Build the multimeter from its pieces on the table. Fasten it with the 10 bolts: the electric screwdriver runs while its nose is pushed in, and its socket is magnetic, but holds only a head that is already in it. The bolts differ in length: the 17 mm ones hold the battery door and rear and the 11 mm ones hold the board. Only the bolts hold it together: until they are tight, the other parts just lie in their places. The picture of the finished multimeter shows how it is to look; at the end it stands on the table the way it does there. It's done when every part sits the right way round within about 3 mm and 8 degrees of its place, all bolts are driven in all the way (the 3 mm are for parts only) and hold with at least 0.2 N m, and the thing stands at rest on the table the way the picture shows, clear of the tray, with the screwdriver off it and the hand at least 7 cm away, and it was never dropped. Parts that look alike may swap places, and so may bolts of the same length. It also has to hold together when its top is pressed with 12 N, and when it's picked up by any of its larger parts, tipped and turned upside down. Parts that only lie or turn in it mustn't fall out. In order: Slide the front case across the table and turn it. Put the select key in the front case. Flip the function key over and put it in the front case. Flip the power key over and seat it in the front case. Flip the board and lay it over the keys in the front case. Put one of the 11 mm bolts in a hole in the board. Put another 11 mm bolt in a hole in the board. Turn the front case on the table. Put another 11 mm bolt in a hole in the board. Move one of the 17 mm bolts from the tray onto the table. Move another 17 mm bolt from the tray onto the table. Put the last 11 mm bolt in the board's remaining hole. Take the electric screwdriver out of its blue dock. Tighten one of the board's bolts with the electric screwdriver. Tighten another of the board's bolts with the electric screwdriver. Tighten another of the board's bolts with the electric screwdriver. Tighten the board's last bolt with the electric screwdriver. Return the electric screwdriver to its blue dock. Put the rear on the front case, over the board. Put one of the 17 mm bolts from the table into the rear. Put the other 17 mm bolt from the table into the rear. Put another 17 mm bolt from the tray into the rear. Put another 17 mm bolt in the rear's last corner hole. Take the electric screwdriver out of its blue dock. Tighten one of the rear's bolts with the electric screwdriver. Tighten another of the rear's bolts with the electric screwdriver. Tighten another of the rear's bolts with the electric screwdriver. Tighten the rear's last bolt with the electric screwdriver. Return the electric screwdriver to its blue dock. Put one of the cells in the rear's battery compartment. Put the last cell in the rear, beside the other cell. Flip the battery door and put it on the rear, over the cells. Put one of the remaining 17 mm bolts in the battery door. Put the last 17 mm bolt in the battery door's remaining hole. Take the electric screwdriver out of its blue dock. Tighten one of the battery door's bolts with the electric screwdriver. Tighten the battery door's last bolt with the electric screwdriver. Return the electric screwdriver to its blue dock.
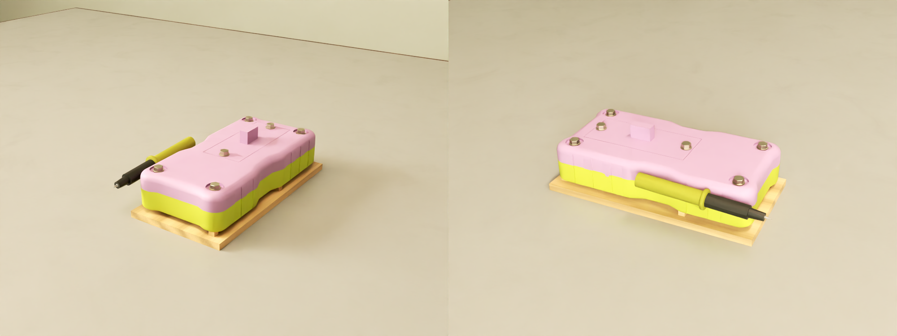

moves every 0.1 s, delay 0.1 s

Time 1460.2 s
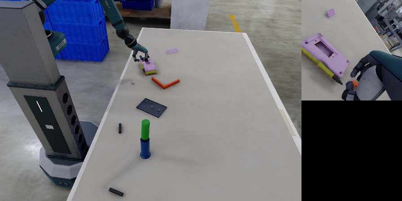C541 R484671538494600493597508522006t518532606i518562608m506543574e419538528

R483500448497507503500
R483501449497507503500i500501500
R484506450498507502500
R485515454498507502500
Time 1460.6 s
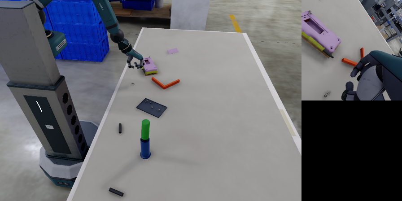C541 R476671518489599490599512512006t518532606i518563608m506543574e418535518

R489531468
R495542483499502501500
R499543493
R500534497
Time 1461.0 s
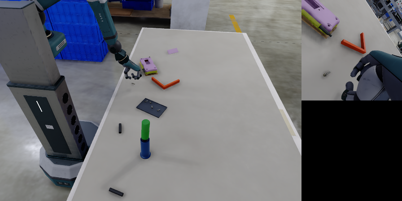C541 R472682508487599489599514506007t518532606i518563608m506543574e423542510

R500518499
hold
R500500500
hold
hold
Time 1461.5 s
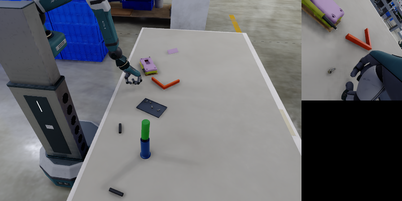C541 R472691507487599489599514506007t518532606i518563608m506543574e427550510

hold
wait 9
R499500502498496497500
R499500504495492494500
R498501505493488492500
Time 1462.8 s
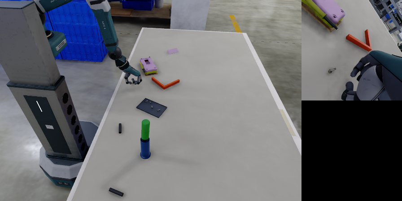C541 R472691507490599487599511509007t518532606i518563608m506543574e427550510

R498501506492487490500
R498501507491486489500
R498501507490486489500
R498501506490487489500
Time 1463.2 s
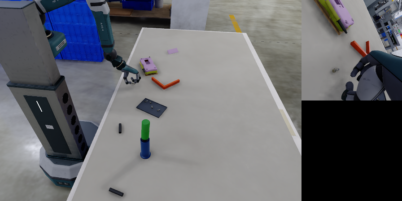C541 R472691509507596474596500527007t518532606i518563608m506543574e428552512

R498502506490487490500
R499502506489488489500
R498502506489488489500
R498502506489488489500
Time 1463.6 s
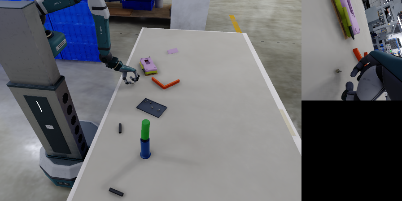C541 R473692511527589463589491545007t518532606i518563608m506543574e430556514

R498502506488489489500
R498502506488489488500
R497503506487490488500
R497503506487490488500
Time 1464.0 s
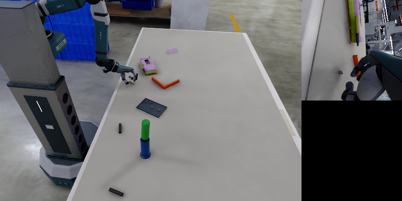C541 R473692513547576454579487560007t518532606i518563608m506543574e433564517

R498503506487491488500
R498503506487491488500
R498503505487492488500i500499499
R499503505487493487500
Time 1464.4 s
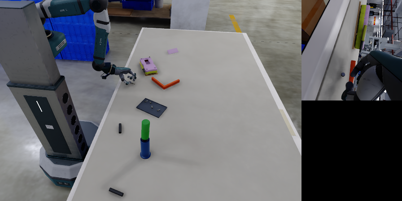C541 R472692515565557449568488572007t518532606i518563608m506543574e436574520

R499504505487493488500i500499500
R499506504490495491500
R499508503493497494500
R500509502
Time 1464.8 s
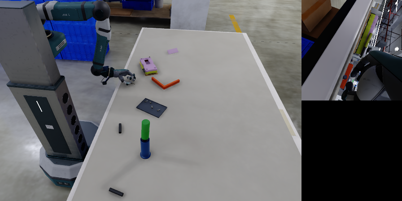C541 R473693517576538447560491579006t518532606i518562608m506543574e437585522

R501508503499499499500
R502505504
R501502504500499500500
R501500504
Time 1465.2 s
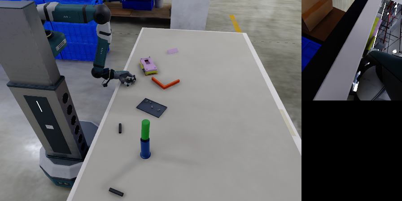C541 R473696518577536447559491580006t517531606i518562608m506543574e437589523

R502500504500499500500
hold
R500498501t501501501
R500498500
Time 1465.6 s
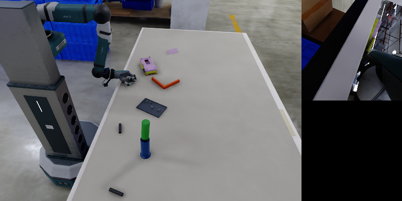C541 R474696519578536448558491581006t517531606i518562608m506543574e437589524

hold
hold
hold
Rt500499499
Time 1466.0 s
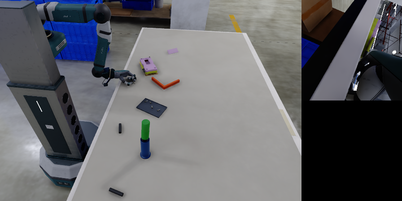C541 R474695520578536448558491581005t518532607i518562608m506543574e437589524

hold
hold
R500500499
hold
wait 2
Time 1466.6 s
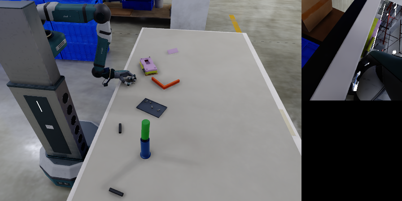C541 R474695519578536448558491581006t518531606i518562608m506543574e437589524

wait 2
R500502500
R500504500
hold
R500502500t501500501
hold
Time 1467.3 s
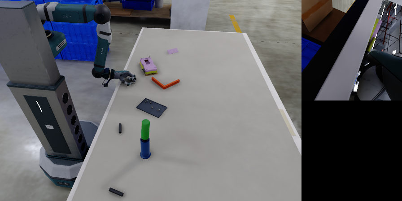C541 R473696519578536448558491581006t516532606i518562608m506543574e437590524

hold
Rt502500501
Rt503500501
Rt502504501i500495500
hold
Rt502504500i501495500
Ri501495500
Rt502503500i501495500
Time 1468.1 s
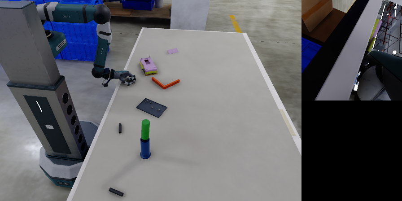C541 R473696519578536448558491581001t516534607i518558608m506543574e437590524

Ri500495500
Rt501499499i500498498
Rt501501498i500497497m500500498
Rt502502498i501497497m500500497
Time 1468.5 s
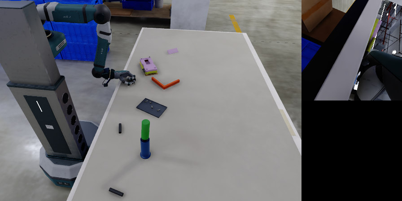C541 R474696519578536448558491581000t516536607i519555609m506543574e437590524

Rt502504499i501496498m500500497
Rm500500497
Rm500500497
Rt501502499m500500497
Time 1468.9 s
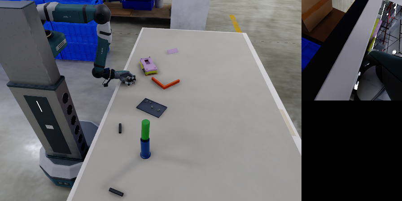C541 R474696519578536448558491581000t517537605i519554607m506543571e437590524

Ri501496498m500500497
Rm500500497
Ri500496499
Rm500501498
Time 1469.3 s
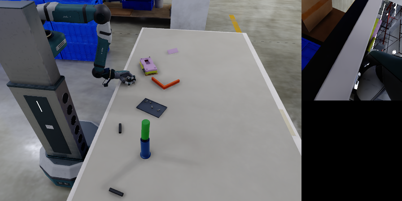C541 R474696519578535448558491581000t517537605i519554607m506544567e437590524

hold
Rt501502499i501496498
Rt501502500
R499499500
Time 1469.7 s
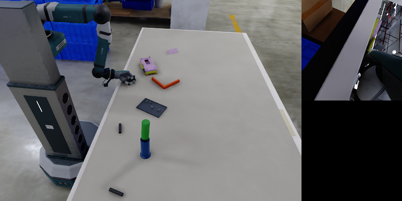C541 R474696519578536448558491581000t517538605i519553608m506544565e437590524

R499491500i500497499
R500484500502501501500m500500501
R500484500507502504500t500502499
R500488499512504507500
